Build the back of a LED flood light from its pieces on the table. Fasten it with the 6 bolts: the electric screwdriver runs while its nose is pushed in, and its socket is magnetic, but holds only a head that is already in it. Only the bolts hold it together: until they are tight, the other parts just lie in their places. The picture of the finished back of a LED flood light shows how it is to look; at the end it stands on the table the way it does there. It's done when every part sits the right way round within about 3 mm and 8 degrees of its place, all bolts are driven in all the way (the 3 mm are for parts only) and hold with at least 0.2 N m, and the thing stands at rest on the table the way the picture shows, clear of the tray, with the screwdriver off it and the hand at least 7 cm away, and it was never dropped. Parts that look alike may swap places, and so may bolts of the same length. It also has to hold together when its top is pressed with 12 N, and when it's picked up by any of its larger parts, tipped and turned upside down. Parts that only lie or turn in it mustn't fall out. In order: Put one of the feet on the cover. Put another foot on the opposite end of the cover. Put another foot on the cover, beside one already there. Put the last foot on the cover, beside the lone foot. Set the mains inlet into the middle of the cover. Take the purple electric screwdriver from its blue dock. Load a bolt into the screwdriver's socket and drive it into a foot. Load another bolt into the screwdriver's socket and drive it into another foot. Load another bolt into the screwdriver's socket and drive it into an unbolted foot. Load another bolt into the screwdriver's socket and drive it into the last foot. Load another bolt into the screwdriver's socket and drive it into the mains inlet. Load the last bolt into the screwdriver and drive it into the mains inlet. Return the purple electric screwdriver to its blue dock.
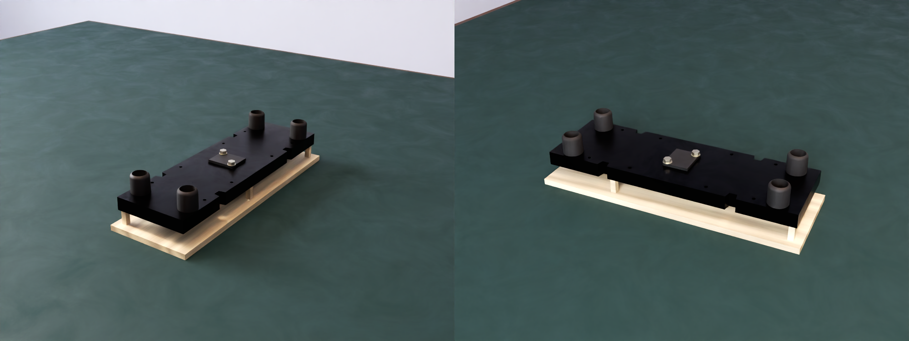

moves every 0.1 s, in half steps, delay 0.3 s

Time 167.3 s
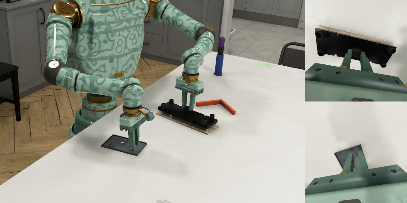C525 R491706596509600496454500411015e418644619 L544697666500600499421500561025e565637736

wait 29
L499502502
L499506502
L499510502
L499510502
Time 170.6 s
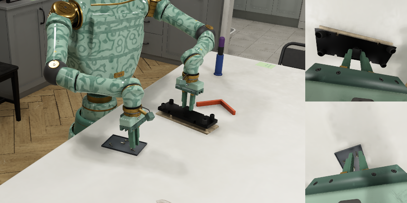C525 R491706596509600496454500411015e418644619 L544697666500600500421500561025e565636735

L499510502
L499510502
L500510500
L500510500
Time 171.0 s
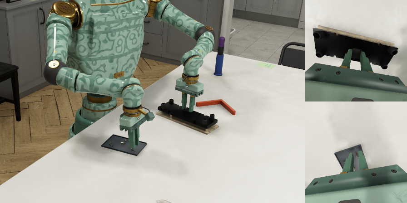C525 R491706596509600496454500411015e418644619 L544699666500600499421500561025e564637736

L500510500
L499510502
L499506502
hold
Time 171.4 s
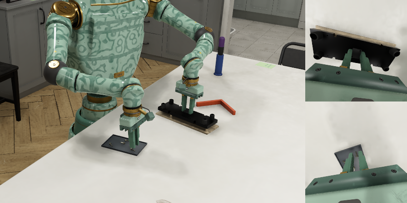C525 R491706596509600496454500411015e418644619 L544702666500600500421500561025e564638735

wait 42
L500504500500500500515
hold
hold
hold
